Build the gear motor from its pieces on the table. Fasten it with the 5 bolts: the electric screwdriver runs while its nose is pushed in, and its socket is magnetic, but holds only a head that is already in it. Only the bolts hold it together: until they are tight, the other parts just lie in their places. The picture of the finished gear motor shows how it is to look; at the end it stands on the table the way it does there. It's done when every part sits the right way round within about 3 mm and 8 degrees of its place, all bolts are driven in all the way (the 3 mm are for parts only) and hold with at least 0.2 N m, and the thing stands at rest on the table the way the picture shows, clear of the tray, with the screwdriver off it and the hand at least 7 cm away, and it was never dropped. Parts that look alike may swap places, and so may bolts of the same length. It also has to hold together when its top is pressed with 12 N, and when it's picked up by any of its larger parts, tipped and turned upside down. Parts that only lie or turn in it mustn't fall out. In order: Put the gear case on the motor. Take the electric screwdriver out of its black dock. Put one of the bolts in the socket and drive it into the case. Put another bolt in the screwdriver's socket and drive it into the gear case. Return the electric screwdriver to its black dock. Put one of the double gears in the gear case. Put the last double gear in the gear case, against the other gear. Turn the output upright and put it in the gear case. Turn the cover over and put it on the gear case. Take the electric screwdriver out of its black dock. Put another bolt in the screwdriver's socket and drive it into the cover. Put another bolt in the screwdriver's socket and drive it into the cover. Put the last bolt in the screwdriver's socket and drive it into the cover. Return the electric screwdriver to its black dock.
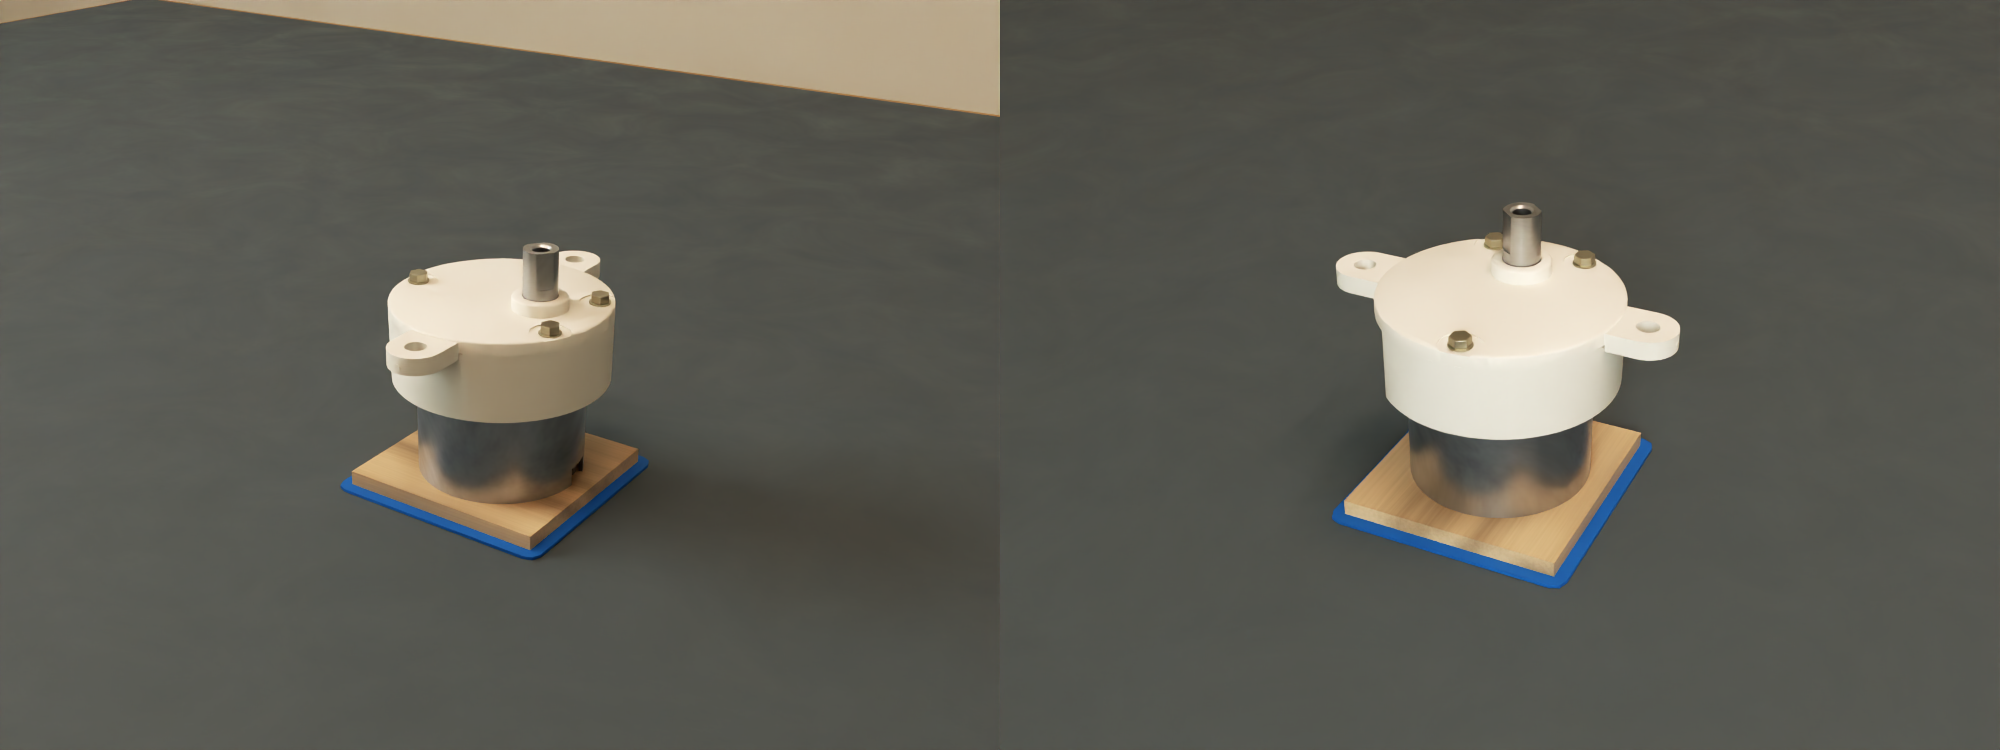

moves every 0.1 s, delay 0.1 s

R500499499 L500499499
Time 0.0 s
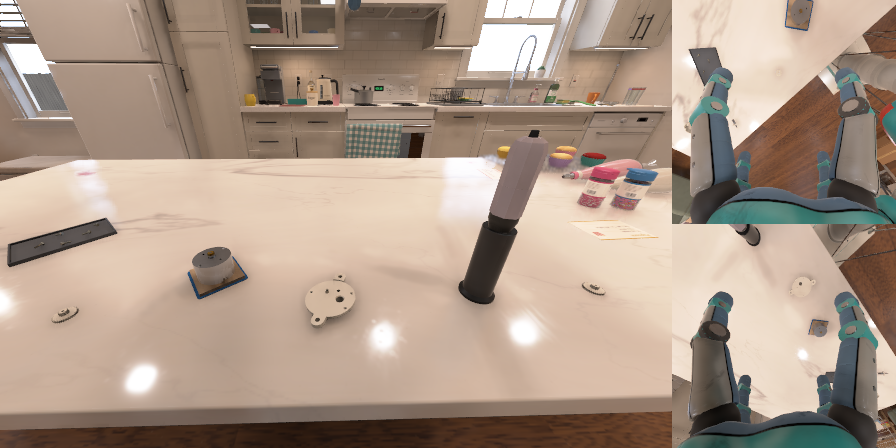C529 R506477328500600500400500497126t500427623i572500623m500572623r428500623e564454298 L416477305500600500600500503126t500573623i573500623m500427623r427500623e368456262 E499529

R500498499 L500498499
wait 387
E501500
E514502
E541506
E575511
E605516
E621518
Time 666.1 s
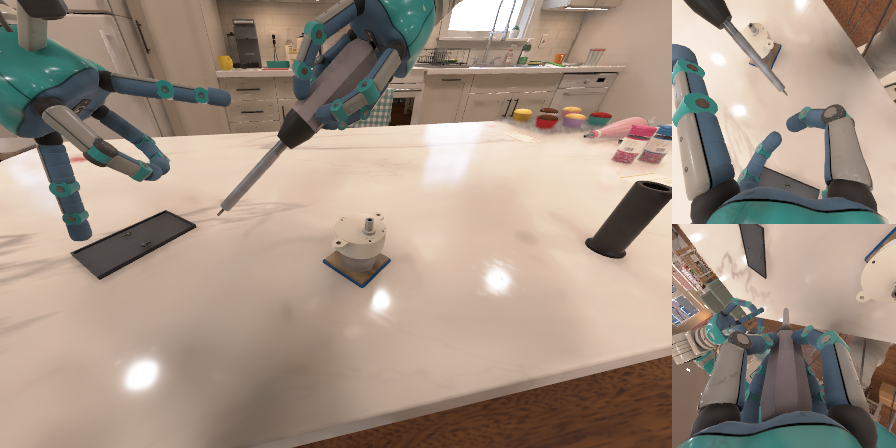C537 R496508321429565474547517414025t500483622i520500622m500521622r482500622e599470303 L457523311559581505539477411012t500513611i596500609m500487611r404500608e369469264 E495535

R503491501509496491500t502529479i458498463m506461469r536497470 L491501505481473503500
R503491502510495489500t502529479i458498463m506462469r536497470 L491503504481472504500
R503490502510494487500t502529479i458498463m506462469r536497470 L490501505482471504500
R502489501510493487500t502529479i458498463m506462469r536497471 L490502505482471504500e503490504
R503489501510493487500t502529479i458498463m506462469r536497471 L490502505483471504500
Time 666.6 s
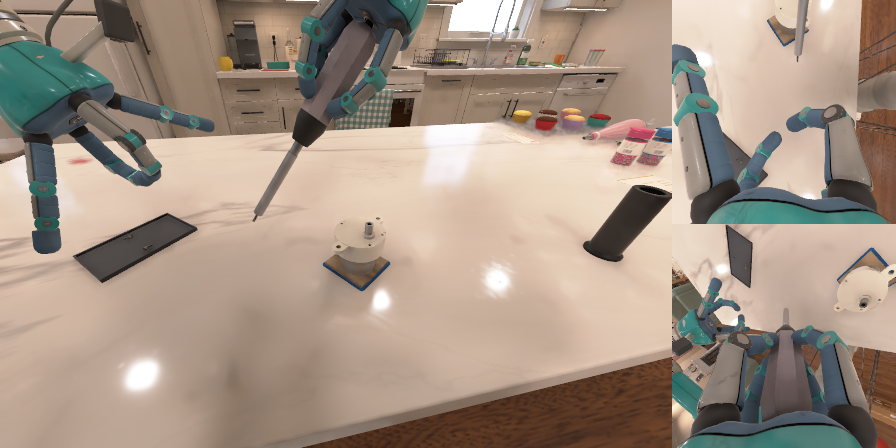C535 R496512320448583481561521423025t500483622i520500622m500521622r482500622e591464303 L448533312550587504581455461012t500513611i596500609m500487611r404500608e368471263 E495535

R504489502510493487500t502529479i458498463m506462469r536497470 L491501505483470504500
R503490502509493487500t502529479i458498463m506462469r536497470 L492501504484470504500
R502490501509492487500t502529479i458498463m506462469r536497471 L491502504485470504500
R503490501509492486500t502529479i458498463m506462469r536497471 L491501505486470504500
R503490501508492486500t502529479i458498463m506462469r536497471 L491502504486469504500
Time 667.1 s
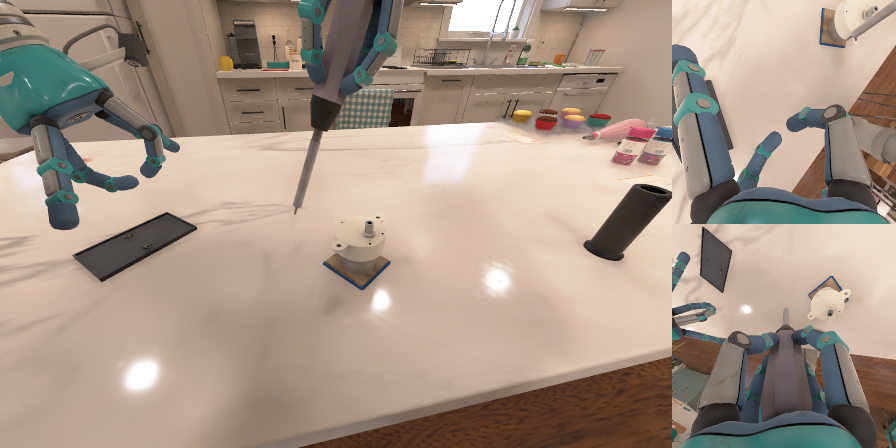C537 R500502324472596491575516436025t500483622i520500622m500521622r482500622e584446305 L445528318541591503588459524012t500513611i596500609m500487611r404500608e372462268 E495535

R503491501507492486500t502529479i458498463m506462469r536497470 L491502505486469504500
R503492501507492486500t502529479i458498463m506462469r536497471 L491502505487469504500e505492505
R502495501506493487500t502529479i458498463m506462469r536497471 L491502505488468505500
R502501501505494490500t502529479i458498463m506462469r536497471 L490501505488468505500
R502511499503496493500t502529479i458498463m507462469r536497471 L490503505488468504500
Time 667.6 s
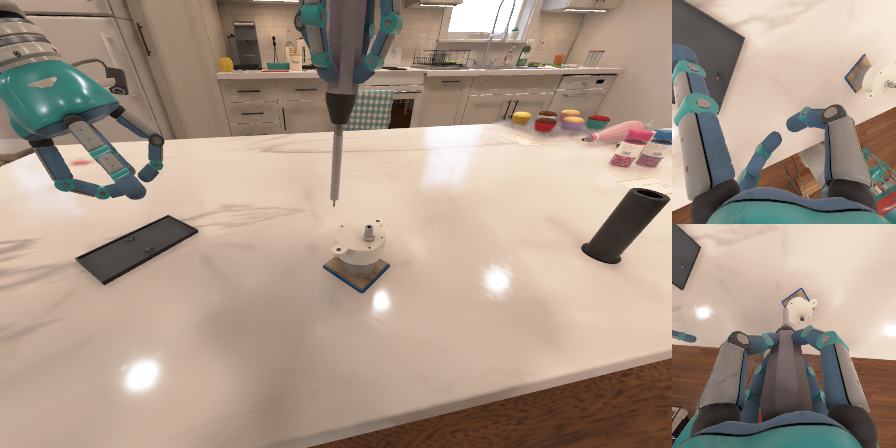C535 R500508323495600499585504448025t500483622i520500622m500521622r482500622e573447303 L439538318533594503564476573012t500513611i596500609m500487611r404500608e372466267 E495535

R501513499t502529479i458498463m507462469r536497471 L491502506490468504500
R500510499t502529479i458498463m507462469r536497471 L491501505491467505500
R500506499t502529479i458498463m507462469r536497471 L490501505491467505500
R500504499t502529479i458498463m507462469r536497471 L490502505491467505500e507494505
R500502499t502529479i458498463m507462469r536497471e499503498 L491502505492467505500
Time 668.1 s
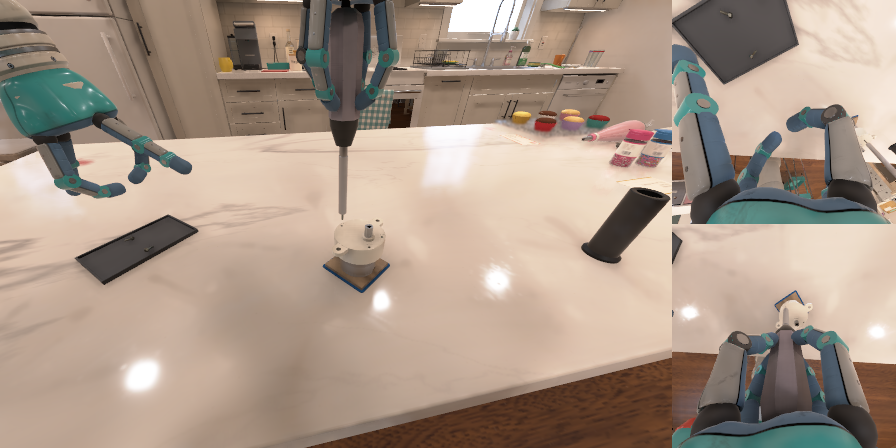C535 R500514323499600501586502450025t500483622i520500622m500521622r482500622e570449304 L433539322523597502511496599012t500513611i596500609m500487611r404500608e374465269 E495535

R501501499t502529479i458498463m507462469r536497471 L492501505493467505500
R500498498t502529479i458498463m507462469r536497471 L491500505494467505500
Rt502529479i458498463m507462469r536497471 L491502503494467505500
R500499499t502529479i458498463m507462469r536497471 L491502504495466505500e507494505
Rt502529479i458498463m507462469r536497471 L491502505496466505500
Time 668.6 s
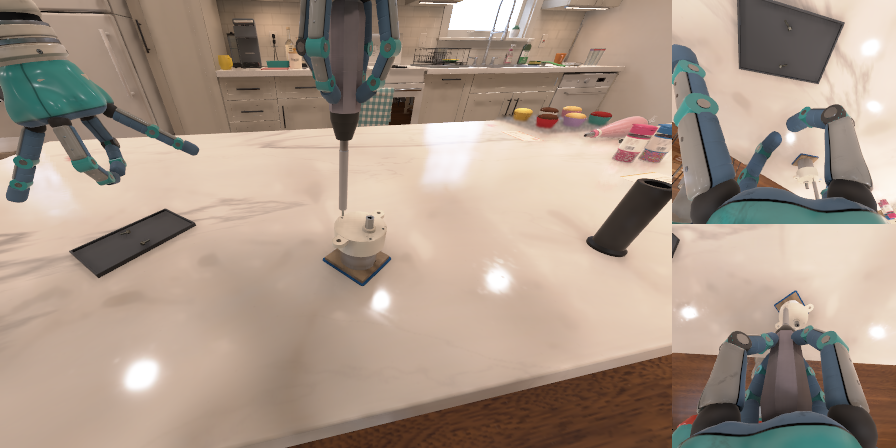C537 R502506325499600501586502449025t500483622i520500622m500521622r482500622e572441305 L430532327513599501450506587012t500513611i596500609m500487611r404500608e379453274 E495535

Rt502529479i458498463m507462469r536497471 L491502505496466505500
Rt502529479i458498463m507462469r536497471 L490501505497466505500
Rt502529479i458498463m507462469r536497471 L490505505498467505500
Rt502529479i458498463m507462469r536497471 L491513505498468505500
Rt502529479i458498463m507462469r536497471 L493523504499473504500
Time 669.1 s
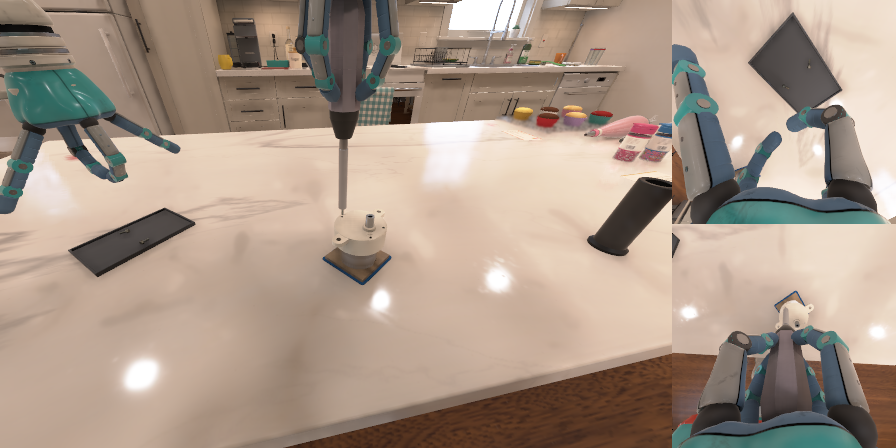C535 R500511318499600501586502449025t500483622i520500622m500521622r482500622e569446297 L421540322504600501409503541012t500513611i596500609m500487611r404500608e379456269 E495535

Rt502529479i458497463m507462469r536497471 L496530503500483503500
Rt502529479i458497463m507462469r536497471 L498531501500492502500
Rt502529479i458497463m507462469r536497471 L500525500500497501500
Rt502529479i458497463m507462469r536497471 L500516499
Rt502529479i458497463m507462469r536497471 L500506498
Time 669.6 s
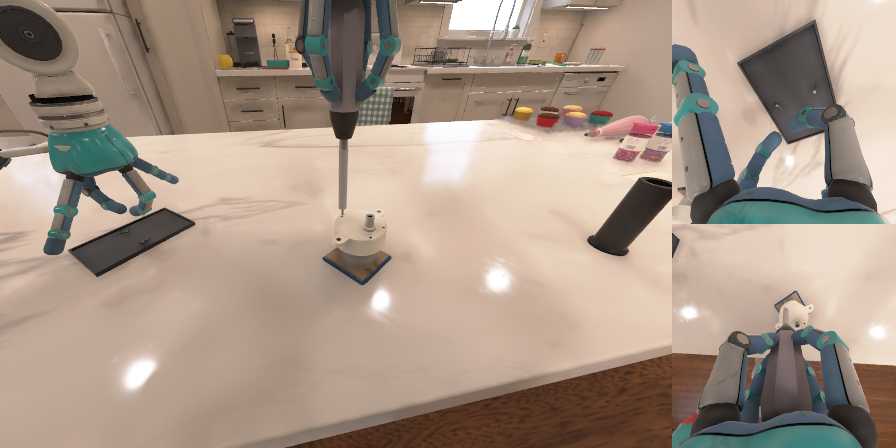C536 R500511318499600501586502449025t500483622i520500622m500521622r482500622e569446297 L420555324500600500402500519012t500513611i596500609m500487611r404500608e383464273 E495535

Rt502529479i458497463m507462469r536497471
Rt502529479i458497463m507462469r536497471 L500498499
Rt502529479i458497463m507462469r536497471
Rt502529479i458497463m507462469r536497471
Rt502529479i458497463m507462469r536497471
Rt502529479i458497463m507462469r536497471
Rt502529479i458497463m507462469r536497471
Rt502529479i458497463m507462469r536497471
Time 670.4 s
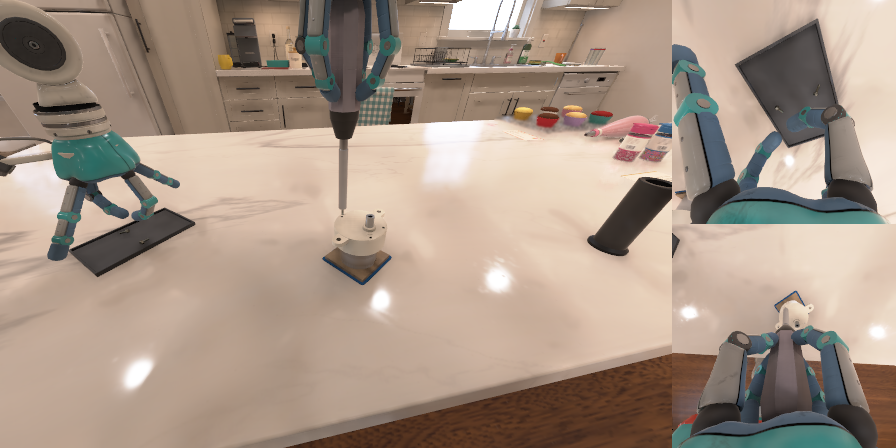C535 R500511318499600501586502449025t500483622i520500622m500521622r482500622e569446297 L420556324500600500402500519012t500513611i596500609m500487611r404500608e383465273 E495535

Rt502529479i458497463m507462469r536497471
Rt502529479i458497463m507462469r536497471
Rt502529479i458497463m507462469r536497471
Rt502529479i458497463m507462469r536497471
Rt502529479i458497463m507462469r536497471
Rt502529479i458497463m507462469r536497471
Rt502529479i458497463m507462469r536497471
Rt502529479i458497463m507462469r536497471
Rt502529479i458497463m507462469r536497471
Rt502529479i458497463m507462469r536497471
Rt502529479i458497463m507462469r536497471
Rt502529479i458497463m507462469r536497471
Rt502529479i458497463m507462469r536497471
Rt502529479i458497463m507462469r536497471
Rt502529479i458497463m507462469r536497471
Rt502529479i458497463m507462469r536497471
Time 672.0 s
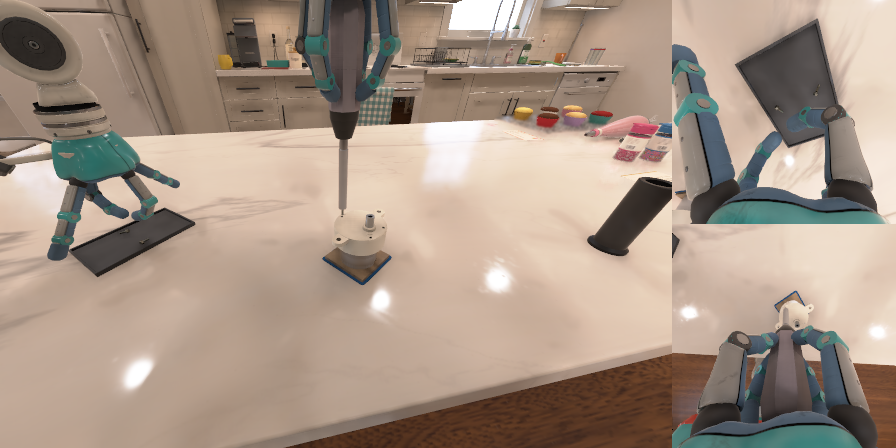C535 R500511318499600501586502449025t500483622i520500622m500521622r482500622e569446297 L420556324500600500402500519012t500513611i596500609m500487611r404500608e383465273 E495535

Rt502529479i458497463m507462469r536497471
Rt502529479i458497463m507462469r536497471
Rt502529479i458497463m507462469r536497471
Rt502529479i458497463m507462469r536497471
Rt502529479i458497463m507462469r536497471
Rt502529479i458497463m507462469r536497471
Rt502529479i458497463m507462469r536497471
Rt502529479i458497463m507462469r536497471
Rt502529479i458497463m507462469r536497471
Rt502529479i458497463m507462469r536497471
Rt502529479i458497463m507462469r536497471
Rt502529479i458497463m507462469r536497471
Rt502529479i458497463m507462469r536497471
Rt502529479i458497463m507462470r536497471
Rt502529479i458497463m507462470r536497471
Rt502529479i458497463m507462469r536497471
Rt502529479i458497463m507462469r536497471
Rt502529479i458497463m507462470r536497471
Rt502529479i458497463m507462470r536497471
Rt502529479i458497463m507462470r536497471
Rt502529479i458497463m507462470r536497471
Rt502529479i458497463m507462470r536497471
Rt502529479i458497463m507462470r536497471
Rt502529479i458497463m507462470r536497471
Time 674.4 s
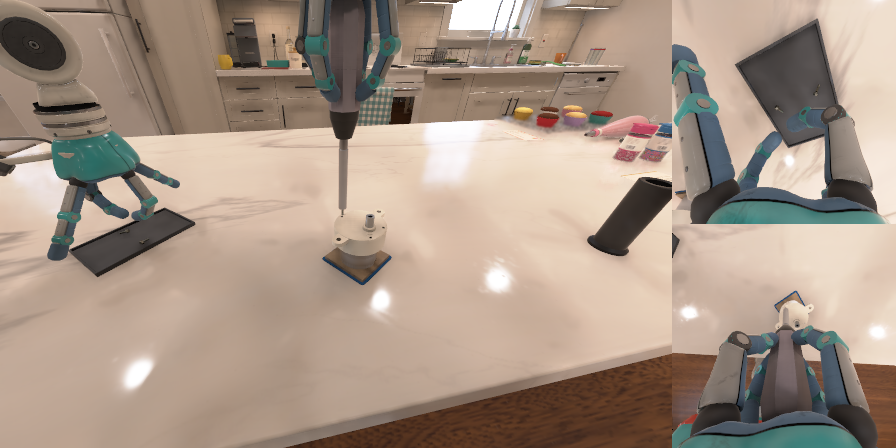C535 R500511318499600501586502449025t500483622i520500622m500521622r482500622e569446297 L420556324500600500402500519012t500513611i596500609m500487611r404500608e383465273 E495535

Rt502529479i458497463m507462470r536497471
Rt502529479i458497463m507462470r536497471
Rt502529479i458497463m507462470r536497471
Rt502529479i458497463m507462470r536497471
Rt502529479i458497463m507462470r536497471
Rt502529479i458497463m507462470r536497471
Rt502529479i458497463m507462470r536497471
Rt502529479i458497463m507462470r536497471
Rt502529479i458497463m507462470r536497471
Rt502529479i458497463m507462470r536497471
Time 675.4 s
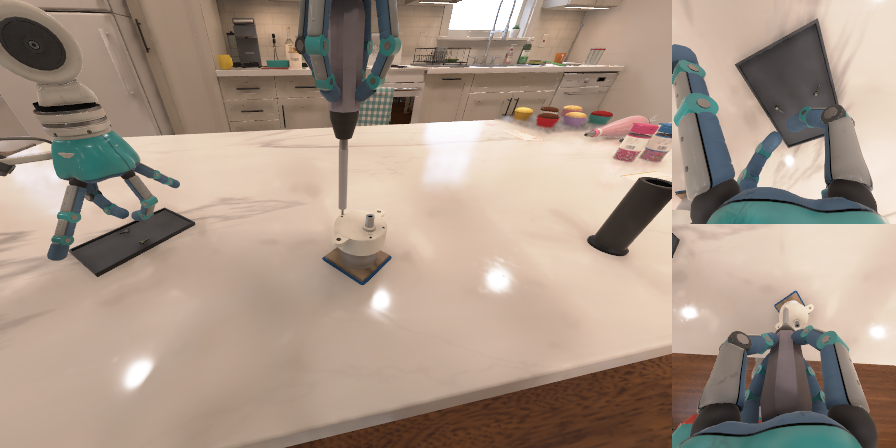C535 R500511318499600501586502449025t500483622i520500622m500521622r482500622e569446297 L420556324500600500402500519012t500513611i596500609m500487611r404500608e383465273 E495535

Rt502529479i458497463m507462470r536497471
Rt502529479i458497463m507462470r536497471
Rt502530479i458497463m507462470r536497471
Rt502530479i458497463m507462470r536497471
Rt502529479i458497463m507462470r536497471
Rt502529479i458497463m507462469r536497471
Rt502529479i458497463m507462470r536497471
Rt502530479i458497463m507462470r536497471
Rt502530479i458497463m507462470r536497471
Rt502529479i458497463m507462470r536497471
Rt502529479i458497463m507462470r536497471
Rt502529479i458497463m507462470r536497471
Rt502530479i458497463m507462470r536497471
Rt502530479i458497463m507462470r536497471
Rt502529479i458497463m507462470r536497471
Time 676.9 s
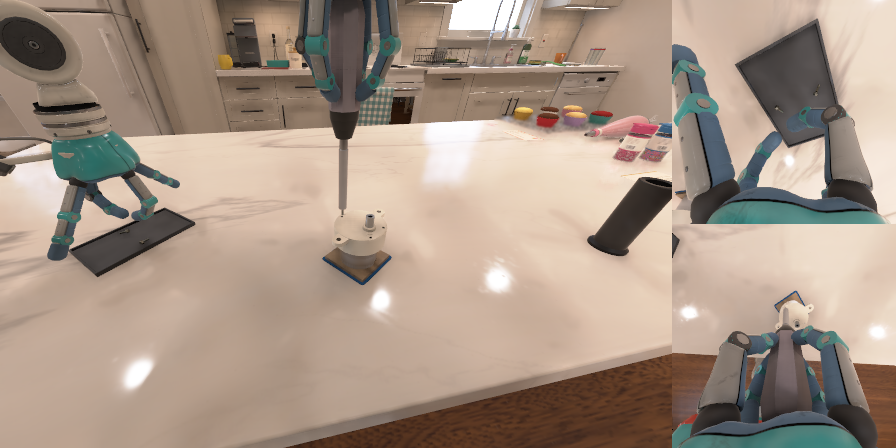C535 R500511318499600501586502449025t500483622i520500622m500521622r482500622e569446297 L420556324500600500402500519012t500513611i596500609m500487611r404500608e383465273 E495535

Rt502529479i458497463m507462470r536497471
R500497501499500500500t502529479i458497463m507462470r536497471
R500496502t502530479i458497463m507462470r536497471
R500497501t502530479i458497463m507462470r536497471
R500498499t502529479i458497463m507462470r536497471
R500499499t502529479i458497463m507462470r536497471
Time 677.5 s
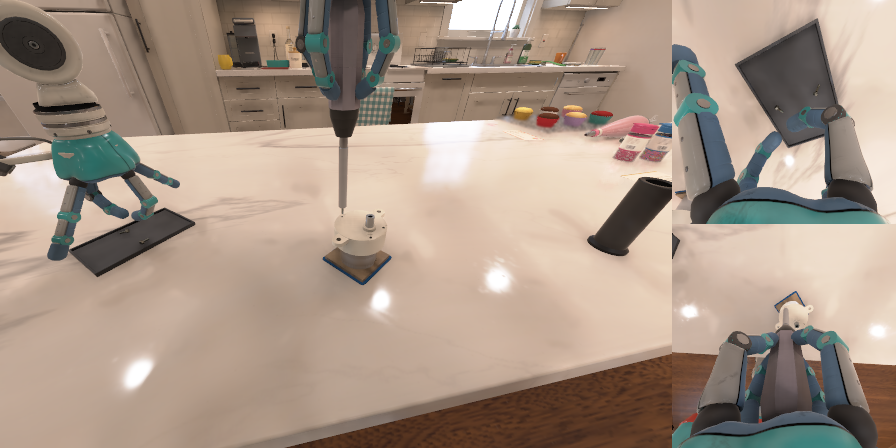C536 R499511318499600500586501449025t500483622i520500622m500521622r482500622e569447297 L420556324500600500402500519012t500513611i596500609m500487611r404500608e383465273 E495535

R500499499t502529479i458497463m507462470r536497471
Rt502530479i458497463m507462470r536497471
Rt502530479i458497463m507462470r536497471
Rt502529479i458497463m507462470r536497471
Rt502529479i458497463m507462470r536497471
Rt502529479i458497463m507462470r536497471
Rt502530479i458497463m507462470r536497471
Rt502530479i458497463m507462470r536497471
Rt502529479i458497463m507462470r536497471
Rt502529479i458497463m507462470r536497471
Rt502529479i458497463m507462470r536496471
Rt502530479i458497463m507462470r536496471
Rt502530479i458497463m507462470r536496471
Rt502529479i458497463m507462470r536496471
Rt502529479i458497463m507462470r536496471
Rt502529479i458497463m507462470r536496471
Rt502530479i458497463m507462470r536496471
Rt502530479i458497463m507462470r536496471
Rt502529479i458497463m507462470r536496471
Rt502529479i458497463m507462470r536496471
Rt502529479i458497463m507462470r536496471
Rt502530479i458497463m507462470r536496471
Rt502530479i458497463m507462470r536496471
Rt502529479i458497463m507462470r536496471
Rt502529479i458497463m507462470r536496471
Rt502529479i458497463m507462470r536496471
Rt502530479i458497463m507462470r536496471
Rt502530479i458497463m507462470r536496471
Rt502529479i458497463m507462470r536496471
Rt502529479i458497463m507462470r536496471
Rt502529479i458497463m507462470r536496471
Rt502530479i458497463m507462470r536496471
Rt502530479i458497463m507462470r536496471
Rt502529479i458497463m507462470r536496471
Rt502529479i458497463m507462470r536496471
Rt502529479i458497463m507462470r536496471
Rt502530479i458497463m507462470r536496471
Rt502530479i458497463m508462470r535496471
Rt502529479i458497463m508462470r535496471
Rt502529479i458497463m508462470r536496471
Rt502529479i458497463m508462470r536496471
R500498498t502530479i458497463m508462470r536496471
R500499498t502530479i458497463m508462470r536496471
Rt502529479i458497463m508462470r536496471
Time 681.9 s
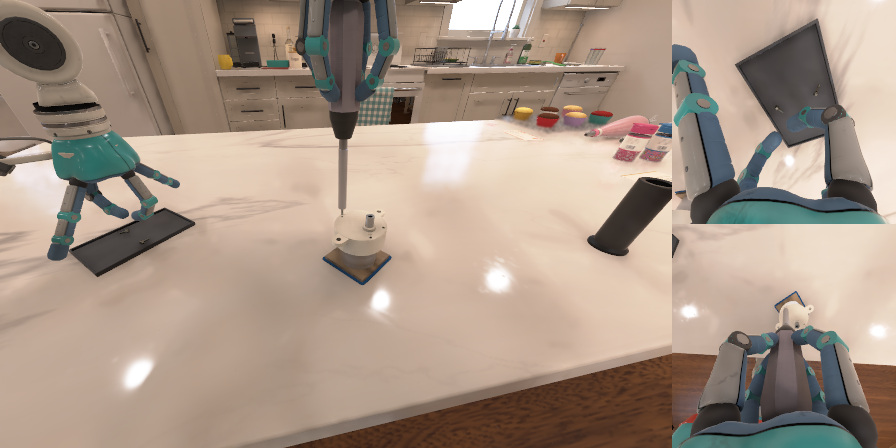C535 R499511318499600500586501449025t500483622i520500622m500521622r482500622e569447298 L420556324500600500402500519012t500513611i596500609m500487611r404500608e383465273 E495535

Rt502529479i458497463m508462470r536496471
R500498499t502529479i458497463m508462470r536496471
R500499499t502530479i458497463m508462470r536496471
Rt502530479i458497463m508462470r536496471
Rt502529479i458497463m508462470r536496471
R501498499t502529479i458497463m508462470r536496471
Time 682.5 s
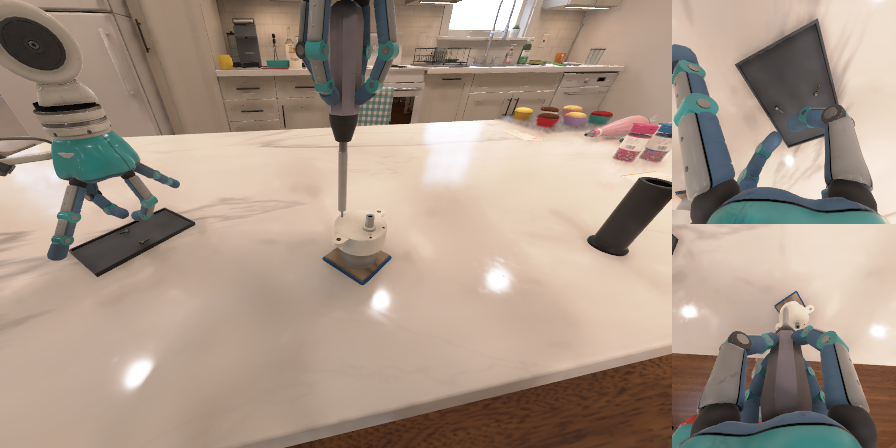C535 R499512318499600500586501449025t500483622i520500622m500521622r482500622e569447298 L420556324500600500402500519012t500513611i596500609m500487611r404500608e383465273 E495535

R501499499t502529479i458497463m508462470r536496471
Rt502530479i458497463m508462470r536496471
R500499499t502529479i458497463m508462470r536496471
R500499499t502529479i458497463m508462470r536496471
R500499499t502529479i458497463m508462470r536496471
Rt502529479i458497463m508462470r536496471
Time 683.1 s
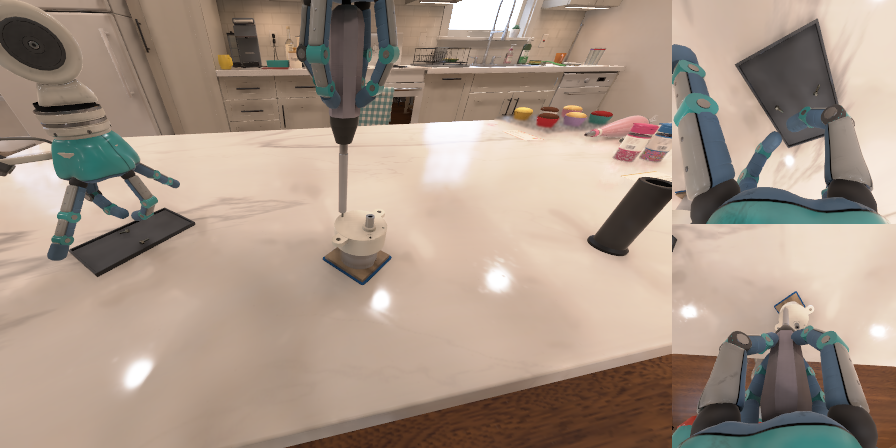C535 R500513318499600500586501449025t500483622i520500622m500521622r482500622e569448298 L420556324500600500402500519012t500513611i596500609m500487611r404500608e383465273 E495535

Rt502529479i458497463m508462470r536496471
Rt502529479i458497463m508462470r536496471
Rt502530479i458497463m508462470r536496471
Rt502529479i458497463m508462470r536496471
Rt502529479i458497463m508462470r536496471
Rt502529479i458497463m508462470r536496471
R500499499t502529479i458497463m508462470r536496471
R500502499t502529479i458497463m508462470r535496471
R500504499t502529479i458497463m508462470r535496471
R500505499t502529479i458497463m508462470r536496471
R501505499t502529479i458497463m508462470r535496471
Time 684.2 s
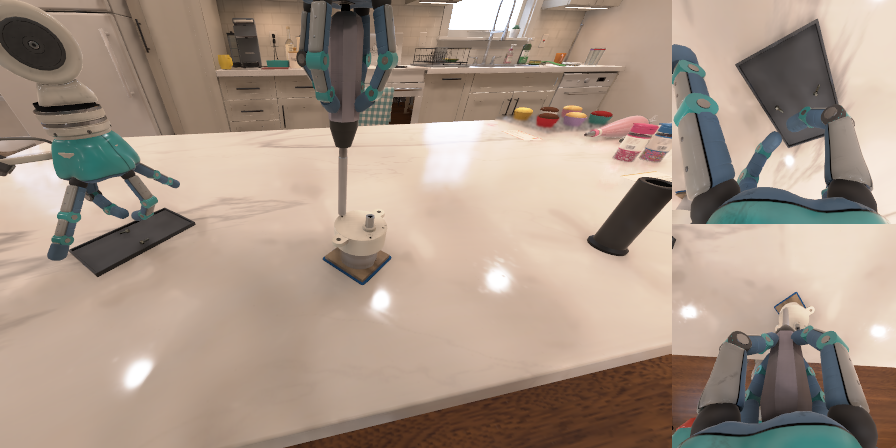C535 R499514318499600500586501449025t500483622i520500622m500521622r482500622e569448298 L420556324500600500402500519012t500513611i596500609m500487611r404500608e383465273 E495535

Rt502529479i458497464m508462470r535496471
R501503499t502529480i458497464m508462470r535496472
Rt502529480i458497464m508462470r535496472
R501504499t502529480i458497464m508462470r535496472
Rt502529480i458497464m508462470r535496472
